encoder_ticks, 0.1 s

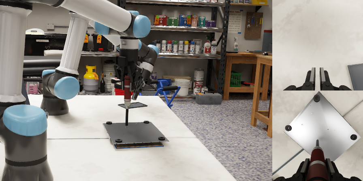R joints 36 6 101 108 90 -13, 397 -3 230, 0 1 -100, 77 -64 0, 32. L joints -25 15 111 96 81 -13, 491 436 91, -37 -34 -86, -30 93 -23, 8. Camera 232 -1391 485, 14 97 -19, 99 -13 4
2463,2114,3203,3274,3068,1894,32,1760,2215,3308,3141,2973,1905,8

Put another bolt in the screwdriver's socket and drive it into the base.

2463,2119,3212,3287,3070,1895,22,1732,2172,3367,3292,3034,1789,9
